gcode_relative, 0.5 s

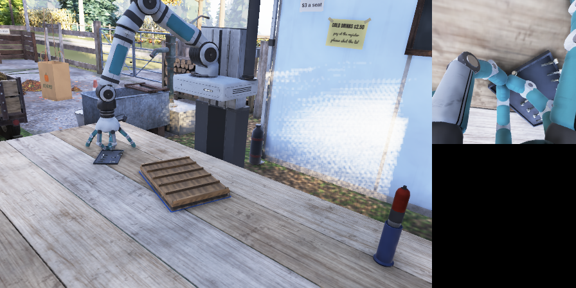R 519 -129 770, 0 0 -100, 69 73 0, 2, tips 0 -7 131, 101 -33 138, 7 7 133, -7 7 133, -101 -33 138. Base. Camera 1206 1059 1293, -72 -60 -34, -65 75 5

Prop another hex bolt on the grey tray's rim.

G91 G1 X0.5 Y0.2 Z-3.5 A0.0 B0.0 C0.0 S0.0
